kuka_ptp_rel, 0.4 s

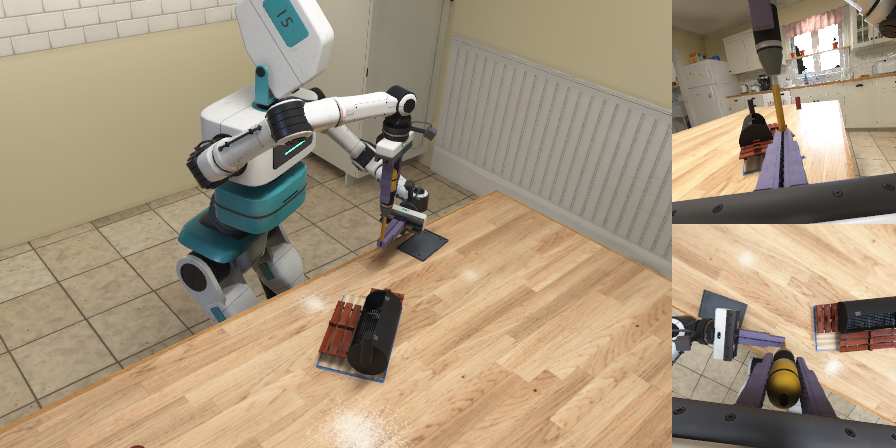R joints 130 8 -109 80 -49 87 65, 435 1 272, 0 0 -100, 0 -100 0, 36. L joints 26 38 -40 94 -47 57 -87, 432 9 114, 0 -100 -1, -100 0 0, 2. Torso joints 279. Base. Camera 935 -1310 1094, -37 75 -55, 88 48 6

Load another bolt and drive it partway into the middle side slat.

R: GRIP(26.0)
L: PTP_REL {A1 -0.15, A2 -0.18, A3 0.17, A4 -0.19, A5 0.13, A6 0.19, A7 -0.39}
L: GRIP(21.0)
